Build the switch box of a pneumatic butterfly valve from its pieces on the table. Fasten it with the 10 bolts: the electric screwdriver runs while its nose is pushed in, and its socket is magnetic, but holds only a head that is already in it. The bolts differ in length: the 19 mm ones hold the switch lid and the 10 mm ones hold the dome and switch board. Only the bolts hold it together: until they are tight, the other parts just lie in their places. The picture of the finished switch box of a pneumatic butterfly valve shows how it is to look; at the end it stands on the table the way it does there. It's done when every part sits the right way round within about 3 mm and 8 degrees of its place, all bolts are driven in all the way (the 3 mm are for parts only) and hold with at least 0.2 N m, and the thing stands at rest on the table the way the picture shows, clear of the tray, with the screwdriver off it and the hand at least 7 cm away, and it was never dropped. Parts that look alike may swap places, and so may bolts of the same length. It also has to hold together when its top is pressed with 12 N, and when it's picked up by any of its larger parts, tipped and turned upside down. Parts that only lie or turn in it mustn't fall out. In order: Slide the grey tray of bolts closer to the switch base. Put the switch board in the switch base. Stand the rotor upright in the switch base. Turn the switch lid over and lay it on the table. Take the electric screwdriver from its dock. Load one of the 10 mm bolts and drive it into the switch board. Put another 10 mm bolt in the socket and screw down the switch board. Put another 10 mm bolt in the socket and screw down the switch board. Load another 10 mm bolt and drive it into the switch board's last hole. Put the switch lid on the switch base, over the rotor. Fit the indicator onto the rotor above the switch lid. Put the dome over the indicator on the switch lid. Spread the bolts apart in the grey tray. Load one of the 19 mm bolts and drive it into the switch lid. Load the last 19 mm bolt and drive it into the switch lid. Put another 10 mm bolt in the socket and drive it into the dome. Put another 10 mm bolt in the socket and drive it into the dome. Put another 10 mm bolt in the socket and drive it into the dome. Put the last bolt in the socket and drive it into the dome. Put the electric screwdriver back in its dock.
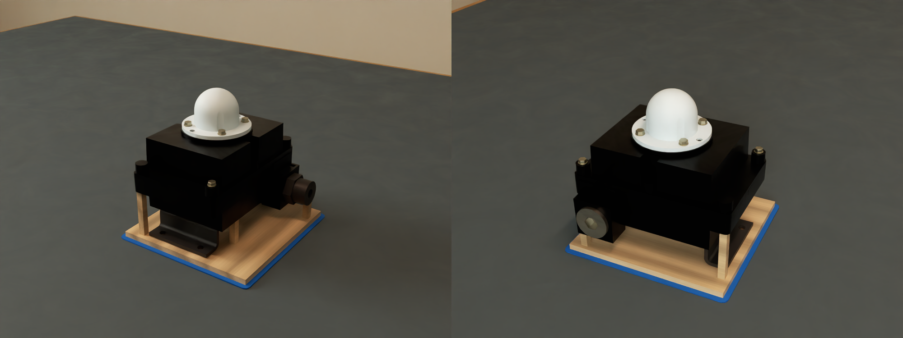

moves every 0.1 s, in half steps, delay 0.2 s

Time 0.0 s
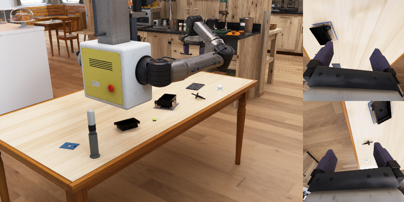C521 R557600702500600502423499563094e581588633 L462617739498600498423500564094e390605747

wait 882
R500494500 L500494500
R500480500e500480500 L500480500e500480500
R500464500e500464500 L500464500e500462500
R500458502e500456500 L500460500e498456500
R500470500 L500470500
R500484498 L500484500
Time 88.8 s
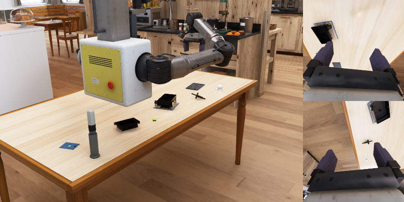C521 R557595702500600502423499563094e581584633 L462611739498600498423500564094e391601747

R500496498
hold
hold
hold
hold
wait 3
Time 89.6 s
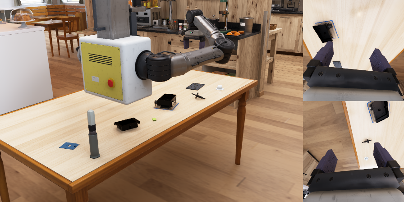C521 R557592702500600502423499563094e581580633 L462609739498600498423500564094e391598747

R500502498500502500500
R506508488500508500500e511490482 Le494490500
R513516472500518500500e523482461
R524528451500534500500e538474433 Le494490500
R530540433500546500500e545470413 L500502498
R537548421500554500500e545472399
R539554417500558502500
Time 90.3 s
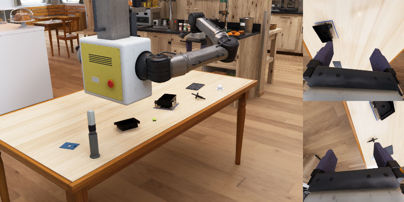C521 R560596695501600502435499576094e585577626 L462608739498600498423500564094e390597747

R541554413500560502500e535516401
R541554413500560502500
R541552415500558500500
R541554415498558500500
R541554413498560500500
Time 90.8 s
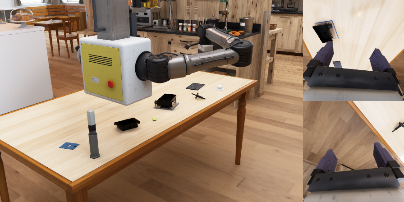C521 R569610673501600502481498598094e595577601 L462609739498600498423500564094e390597747

R539554413500560500500
R539552415500558500500
R539552419500558500500e495518406
R539550421500556500500 Le498494500
R536544425500552500500
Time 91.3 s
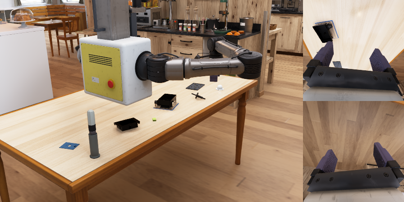C521 R578624651502600501532498595094e597585576 L462609739498600498423500564094e390597747

R528532443500538500500
R517526463498524502500
R507510484498510500500
R502502496500504500500
hold
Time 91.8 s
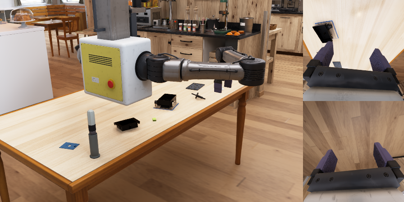C521 R584633637502600500563499577094e595587557 L462609739498600498423500564094e390596747

hold
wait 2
B500502495
B500505485
B500510471
B499515458
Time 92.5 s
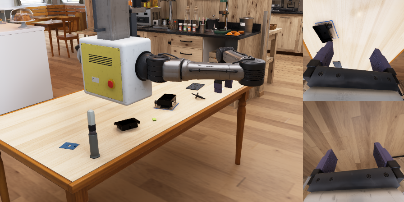C521 R584633636502600500564499577094e594587556 L462609739498600498423500564094e390596747

B499520447
B498524437
B497527429
B495529423
B493530420
